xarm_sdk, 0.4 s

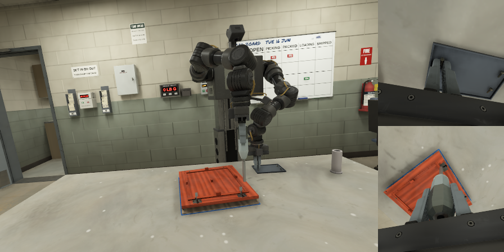R 671 -279 259, 0 0 -100, 89 -46 0, 34. L 416 -65 15, 0 0 -100, 24 97 0, 6. Base. Camera 1255 -586 428, -97 18 -16, 20 98 -9
right.set_servo_cartesian([670.8, -279.0, 259.1, 180.0, -0.3, 62.6])
right.set_gripper_position(263)
left.set_servo_cartesian([415.6, -64.9, 15.0, 179.9, 0.0, 166.1])
left.set_gripper_position(46)
base.move(0.0, 0.0, 0.0)

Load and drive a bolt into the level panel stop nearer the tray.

right.set_servo_cartesian([670.8, -278.8, 261.0, 179.8, -0.3, 62.7])
right.set_gripper_position(186)
left.set_servo_cartesian([415.7, -65.0, 13.8, 179.9, 0.0, 166.1])
left.set_gripper_position(22)
